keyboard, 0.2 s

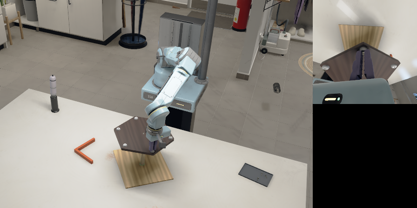R 41 1047 1220, -6 100 -4, -82 -7 -56, 6. Base. Camera 1266, 3 56 83, 100 -6 0

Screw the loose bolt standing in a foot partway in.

> a1 w1 e24 x6
